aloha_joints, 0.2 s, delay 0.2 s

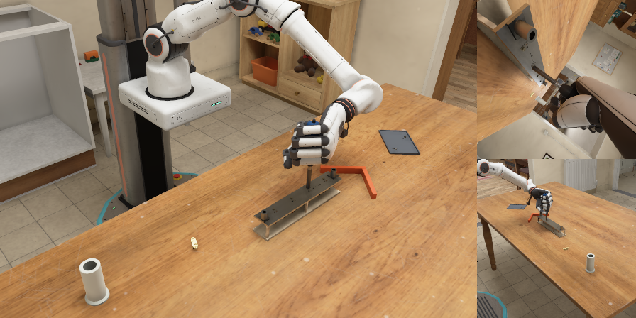R joints -15 53 72 150 -116 -105, 651 -97 160, -62 -77 -18, 79 -59 -17, 0, tips 49 92 145, 29 60 90, 8 56 91, -14 51 84, -31 49 80. Torso joints 448. Base. Camera 1228 -779 717, -60 58 -55, 69 73 1
[-0.263, 0.929, 1.252, 2.613, -2.029, -1.832, 0.00, 0.049, 0.092, 0.145, 0.029, 0.060, 0.090, 0.008, 0.056, 0.091, -0.014, 0.051, 0.084, -0.031, 0.049, 0.080, 0.448, 0.000, 0.000, 0.000]

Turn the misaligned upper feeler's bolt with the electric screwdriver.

[-0.263, 0.923, 1.258, 2.610, -2.018, -1.841, 0.00, 0.049, 0.093, 0.145, 0.029, 0.060, 0.086, 0.007, 0.066, 0.086, -0.015, 0.062, 0.081, -0.031, 0.056, 0.071, 0.448, 0.000, 0.000, 0.000]
